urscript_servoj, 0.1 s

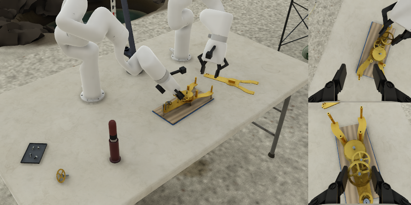R joints 118 -25 -90 150 30 9 -85, 427 -71 105, 11 59 -80, 98 -19 0, 53. L joints -11 -2 36 130 32 37 -67, 498 73 201, 15 -40 -90, -94 -35 0, 61. Camera 1324 -1012 1020, -60 53 -60, 65 76 2
servoj([2.0674, -0.4421, -1.5761, 2.6183, 0.5253, 0.1550, -1.4836]) # right
rq_move(103) # right
servoj([-0.1905, -0.0316, 0.6319, 2.2648, 0.5526, 0.6494, -1.1700]) # left
rq_move(80) # left

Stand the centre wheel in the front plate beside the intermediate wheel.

servoj([2.0805, -0.4475, -1.5899, 2.6187, 0.5244, 0.1480, -1.4873]) # right
rq_move(129) # right
servoj([-0.1905, -0.0318, 0.6320, 2.2648, 0.5521, 0.6493, -1.1691]) # left
